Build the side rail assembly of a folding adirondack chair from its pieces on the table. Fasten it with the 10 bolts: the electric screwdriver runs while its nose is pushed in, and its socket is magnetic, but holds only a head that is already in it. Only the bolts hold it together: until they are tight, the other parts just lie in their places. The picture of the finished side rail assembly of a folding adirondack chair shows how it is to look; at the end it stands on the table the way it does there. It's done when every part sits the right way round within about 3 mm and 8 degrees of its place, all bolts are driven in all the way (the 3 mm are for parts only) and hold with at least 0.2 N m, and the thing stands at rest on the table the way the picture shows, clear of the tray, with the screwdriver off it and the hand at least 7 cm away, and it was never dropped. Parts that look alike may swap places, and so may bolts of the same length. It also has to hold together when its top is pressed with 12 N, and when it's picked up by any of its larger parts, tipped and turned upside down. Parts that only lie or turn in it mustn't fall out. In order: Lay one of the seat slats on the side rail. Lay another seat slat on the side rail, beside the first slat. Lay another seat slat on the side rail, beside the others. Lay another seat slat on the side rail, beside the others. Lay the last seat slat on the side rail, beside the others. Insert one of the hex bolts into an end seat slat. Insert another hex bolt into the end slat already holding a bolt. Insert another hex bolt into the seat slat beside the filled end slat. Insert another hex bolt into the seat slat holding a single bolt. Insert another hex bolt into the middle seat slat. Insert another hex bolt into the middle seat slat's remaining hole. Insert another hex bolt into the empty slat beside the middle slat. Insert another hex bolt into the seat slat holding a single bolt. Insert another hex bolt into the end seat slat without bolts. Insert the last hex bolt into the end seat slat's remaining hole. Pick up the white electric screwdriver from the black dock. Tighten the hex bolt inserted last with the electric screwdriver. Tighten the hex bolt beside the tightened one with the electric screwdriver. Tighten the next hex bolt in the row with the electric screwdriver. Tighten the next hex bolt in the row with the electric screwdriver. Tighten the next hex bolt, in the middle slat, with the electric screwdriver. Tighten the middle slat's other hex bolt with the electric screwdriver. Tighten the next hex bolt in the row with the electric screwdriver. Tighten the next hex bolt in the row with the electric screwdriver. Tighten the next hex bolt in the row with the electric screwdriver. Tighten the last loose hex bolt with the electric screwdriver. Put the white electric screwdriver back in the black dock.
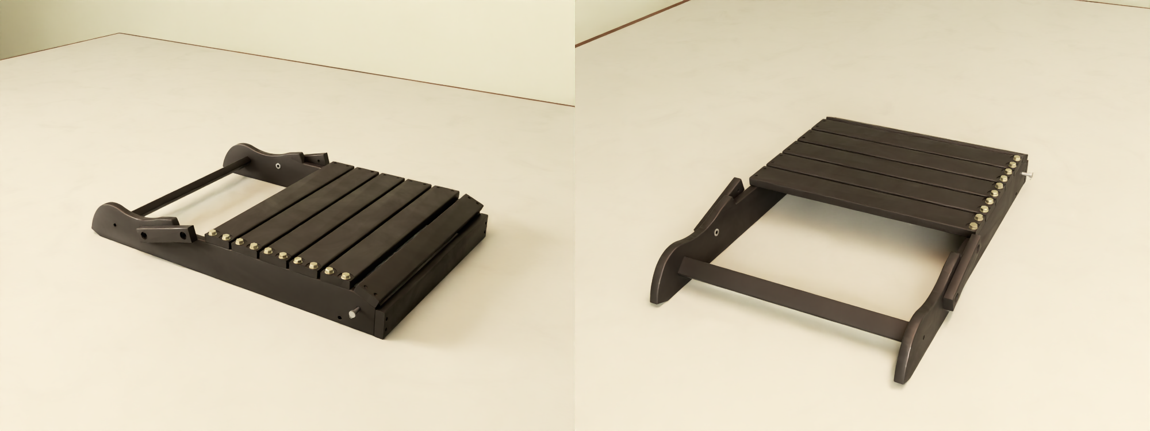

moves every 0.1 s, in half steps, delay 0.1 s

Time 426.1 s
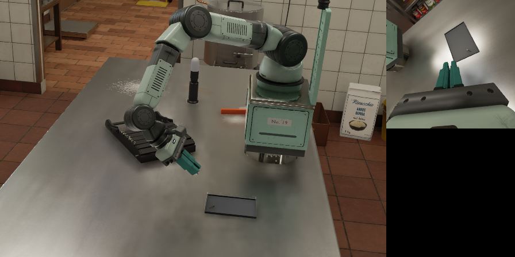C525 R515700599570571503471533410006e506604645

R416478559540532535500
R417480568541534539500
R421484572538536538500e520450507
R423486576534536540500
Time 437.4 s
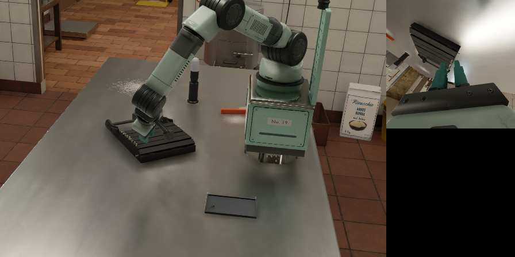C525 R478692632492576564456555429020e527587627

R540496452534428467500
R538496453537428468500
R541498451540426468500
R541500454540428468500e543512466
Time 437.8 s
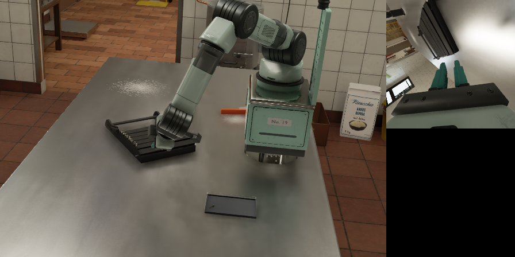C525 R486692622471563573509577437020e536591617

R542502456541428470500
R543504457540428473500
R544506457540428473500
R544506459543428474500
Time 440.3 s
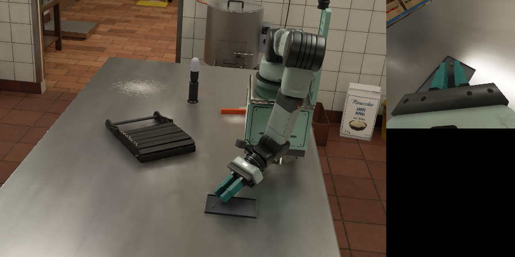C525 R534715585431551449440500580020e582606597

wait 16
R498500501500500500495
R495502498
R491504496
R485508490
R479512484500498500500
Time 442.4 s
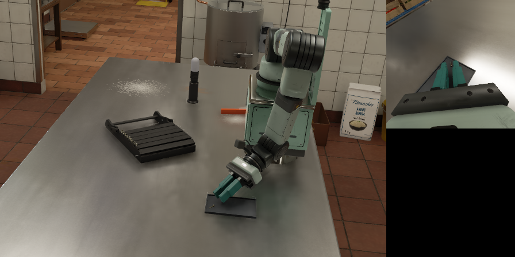C525 R533716585431551449440500580015e580606597

R480514486
R485512490500498500500
R492508493500498500503
R495506496
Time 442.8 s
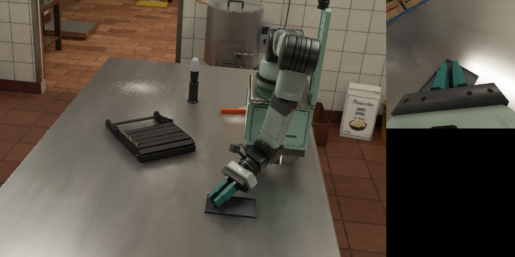C525 R529718582432551448439500580015e578608596

R498506497
R499504498500500500495
R500504500
hold
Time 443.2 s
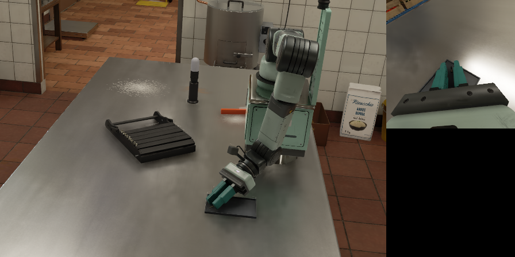C525 R528719582432551448439500579013e578610596

hold
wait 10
R500502500500500500496
hold
R501502502500500500496
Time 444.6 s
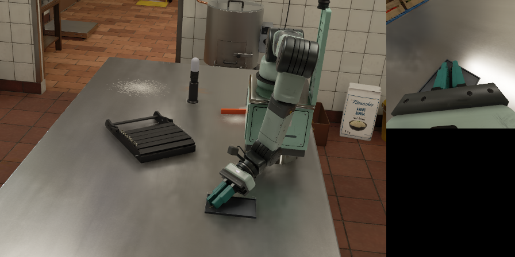C525 R528719582432551447439500579013e578610596

R501502502502500499497
hold
R500502500
R500502500500500500497
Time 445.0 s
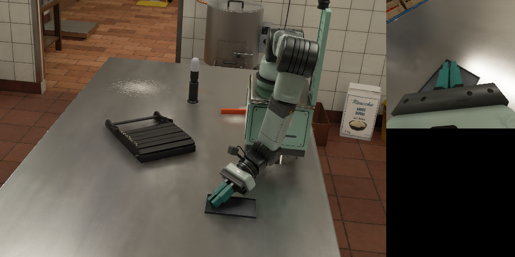C525 R529719582432551448439500579007e578610596

R500500500
R500498500
R500494500
R500490500
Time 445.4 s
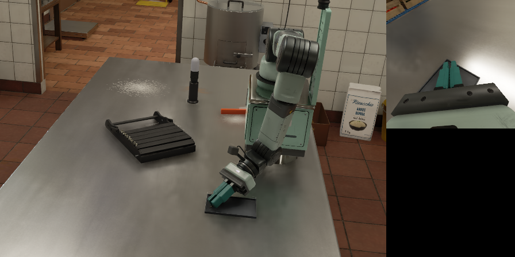C525 R529719582432551448439500579006e578610596

hold
R500496500
hold
hold
hold
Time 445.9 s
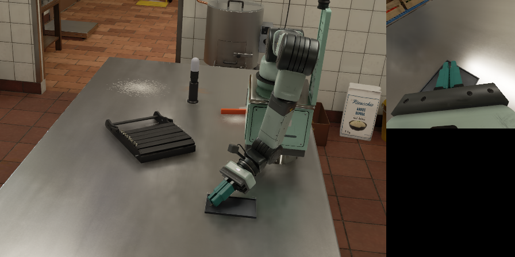C525 R529718582432551448439500579006e578608597

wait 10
R500494500499504498500
R498486504496508498500
R490472506491518496500
R476458511484532493500
R465448515474550491500
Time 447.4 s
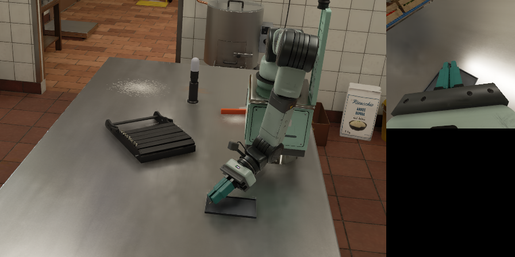C525 R528715583429551451444503583006e577605597

R456448523466564489500e480452518
R451456528460572490500
R450464529457574492500
R449470531453576494500
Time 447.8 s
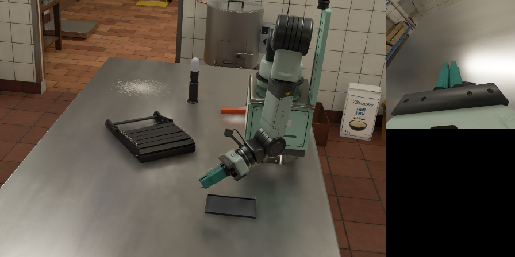C525 R519704587416547472483526595006e573595601

R454476533452574497500
R455480539454572501500
R455480542453572502500
R455480542450574505500
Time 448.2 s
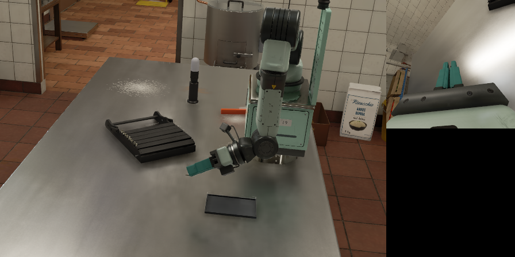C525 R509699594411545504532557576006e564592604

R456484536451572507500
R454486537452572509500
R455488539451572511500
R458490540452570513500
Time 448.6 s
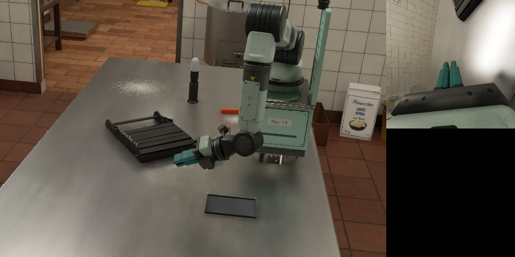C525 R500695603419548533556578526006e555590608

R460492543453572515500
R459494546452572516500
R463496544454572517500
R466498545455570518500
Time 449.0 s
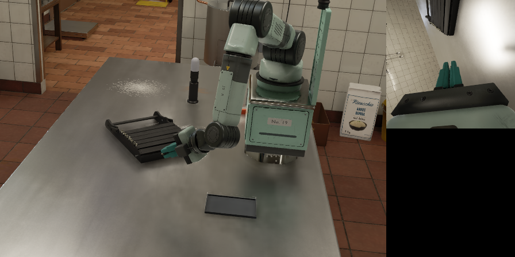C525 R492694612436555554546583470006e545589613

R467498547456572520500
R465500547459572521500
R464500546460574523500
R467502547461574524500
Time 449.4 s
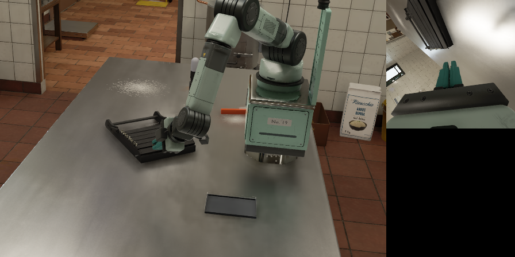C525 R485693622458566563507571430006e536587620

R469504547463574523500
R469508550463574523500
R469508547465574524500
R472510548465576524500
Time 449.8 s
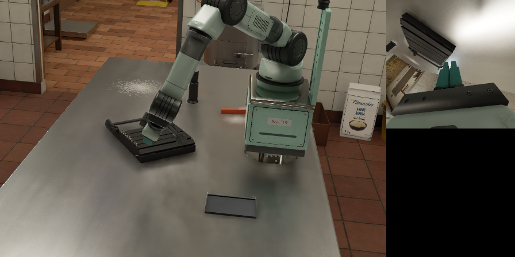C525 R478695632479577560455547424006e528584629

R476512551467576523500
R479518553469576522500
R479526553470578524500e466492554
R479532549472572523500
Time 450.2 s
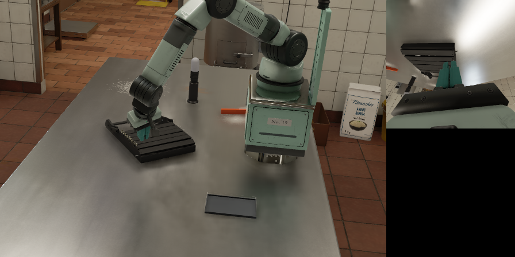C525 R473697642495588547414520453006e521582638

R481536540476560518500
R485536529482544513500
R489530518491526508500
R494520510496514505500
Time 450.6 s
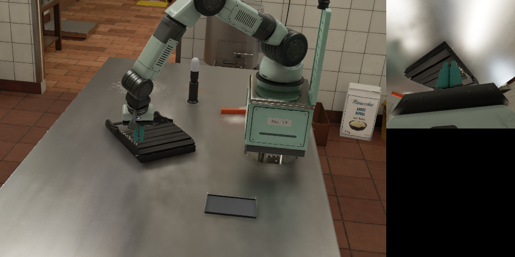C525 R469704650500595532400502494006e515583647

hold
hold
hold
hold
hold
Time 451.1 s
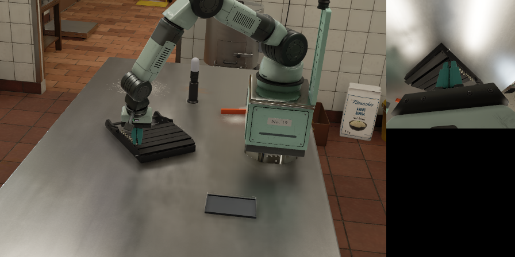C525 R468707652500595531400500500006e514585647

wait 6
R500502500
R501504497
R502506495
R502510492
R502514492
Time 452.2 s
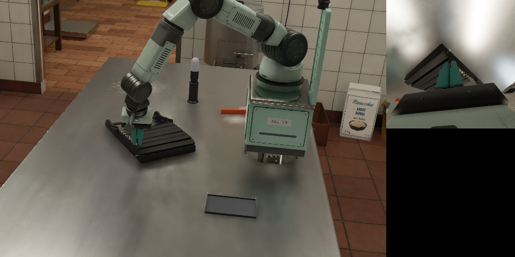C525 R468708651500595531400500500006e513585647

R502512495
R501508497
R499504498
R499502498
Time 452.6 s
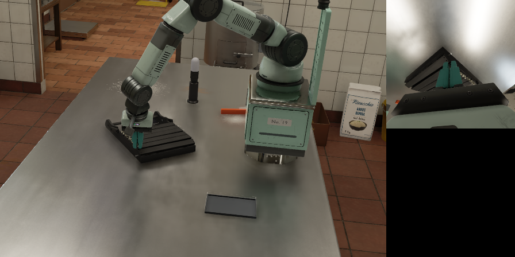C525 R469710650500595531400500500006e513587646

hold
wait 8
R500502500
hold
hold
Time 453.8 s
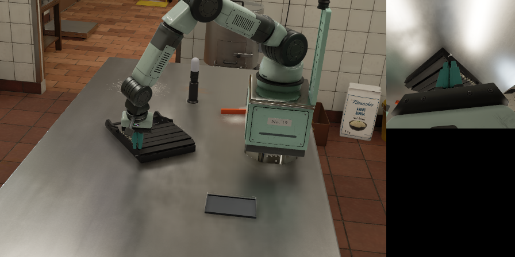C525 R469710650500595531400500500006e513588646

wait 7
R501500502
hold
hold
R500498500
hold
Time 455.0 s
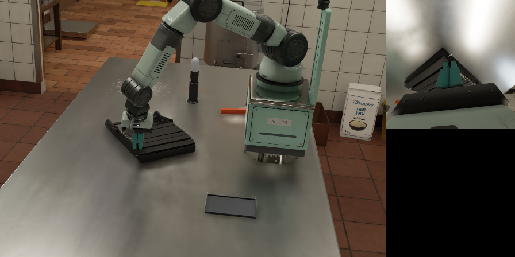C525 R469710650500595531400500500006e513587646

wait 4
R500502500
R500506500
R500506500
R500504500
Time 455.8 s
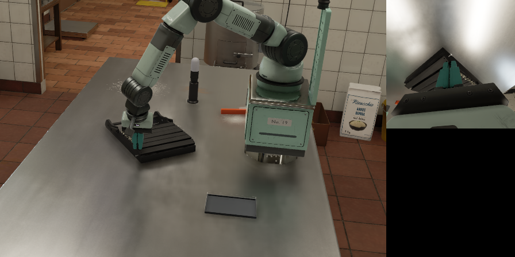C525 R469711650500595531400500500006e513588646

hold
hold
hold
hold
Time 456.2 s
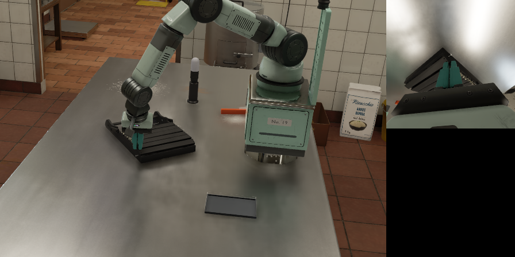C525 R469711650500595531400500500006e513588645

hold
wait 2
R501500502
R501496502
R502496499
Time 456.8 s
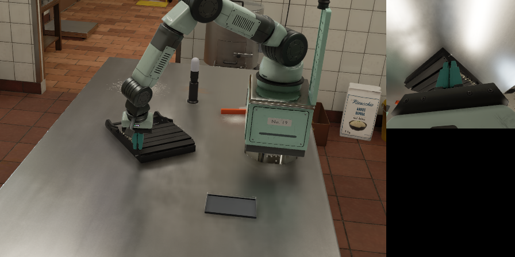C525 R469711650500595531400500500006e513588645

hold
R501500497
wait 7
R499500498
hold
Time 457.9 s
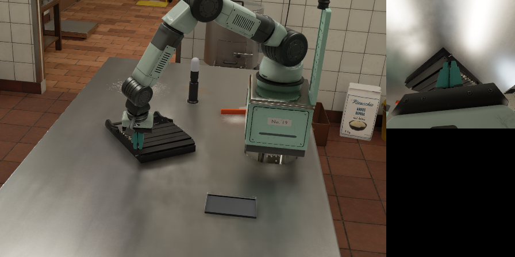C525 R469710650500595531400500500006e513587645

R499502498
hold
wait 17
R500502500
R500504500
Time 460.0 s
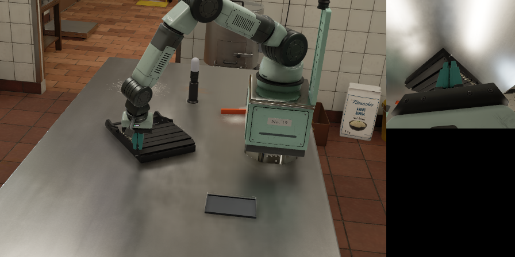C525 R469710650500595531400500500006e513588645

hold
hold
hold
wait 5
R500502500
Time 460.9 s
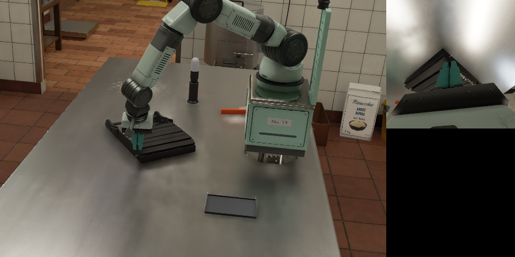C525 R469711650500595531400500500006e513588645

hold
hold
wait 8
R500502500
hold
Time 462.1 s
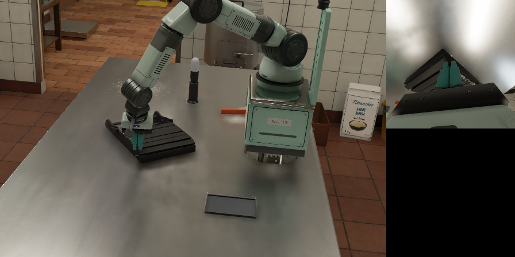C525 R469711650500595531400500500006e513588645

hold
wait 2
R498500501500500500505
hold
hold
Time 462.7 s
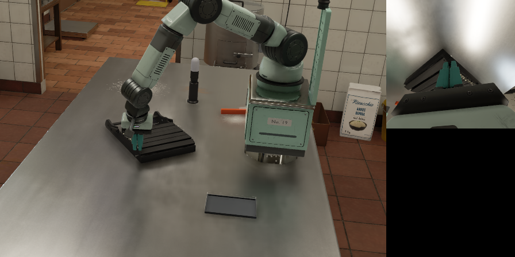C525 R469711650500595531400500500006e513588645

hold
hold
hold
hold
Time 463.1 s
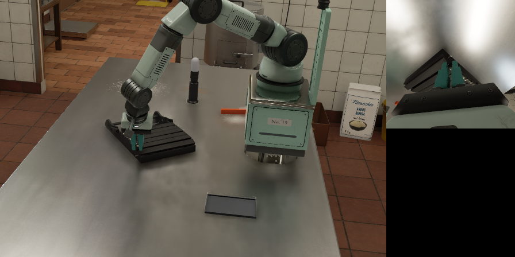C525 R469711650500595531400500500011e513588645

hold
hold
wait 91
R500498500
R502496499
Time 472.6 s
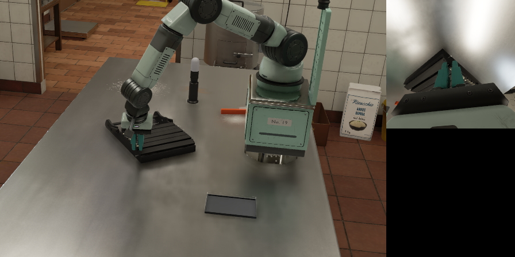C525 R469711650500595531400500500011e513588645

R499488498
R499476498
R496458505
R496440514500502500500
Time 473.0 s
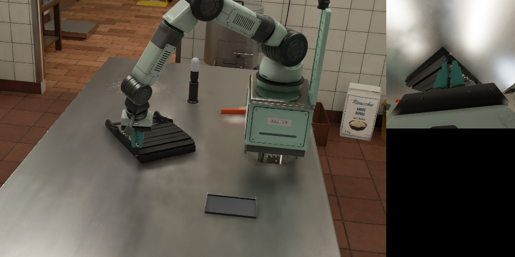C525 R469708650500595531400500500011e514586646

R492426527497506499500
R491422542497506499500
R489428557497508499540e512448558
R486432572496510500540
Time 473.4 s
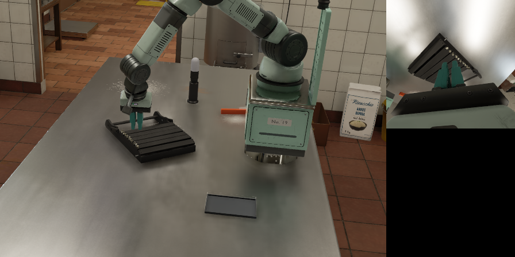C525 R467693656501596529400500503011e517576652

R485442582496512500540
R486450589496512500540
R489458594496514500527
R491460597496514500500
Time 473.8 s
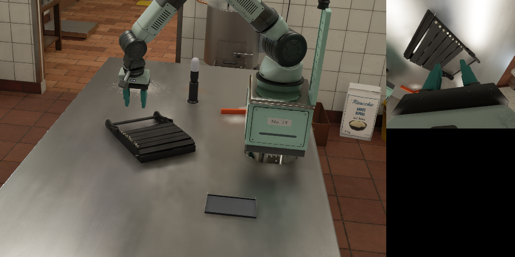C525 R464680676503597525401500513058e520566668

R494464595494514501500
R497468596494514501500
R503474599496514500500
R509478596496514500500
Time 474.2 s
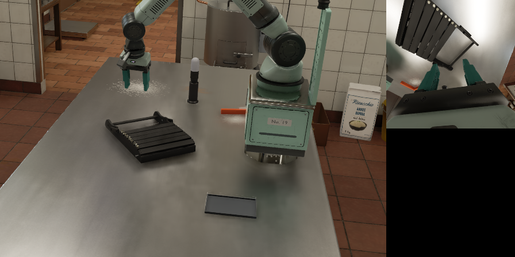C525 R463674694504598521402500522058e521562677

R512480599494514501500
R514482598494514501500
R517484599494514501500e514492561
R521486598495514503500
